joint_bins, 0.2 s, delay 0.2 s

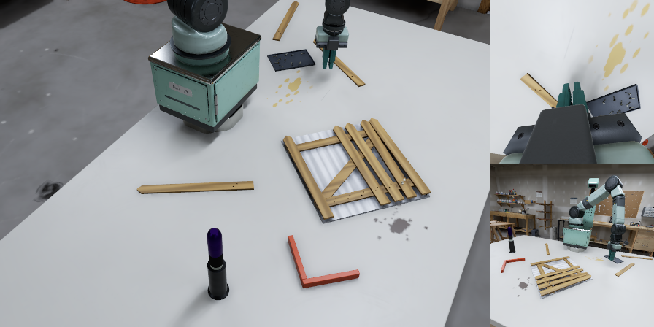R joints -71 50 -17 114 37 21 84, 233 333 71, 0 0 -100, -86 -51 0, 8. Camera 681 -920 958, -36 59 -72, 85 52 0

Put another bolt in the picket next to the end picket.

110 127 133 137 139 119 143 25
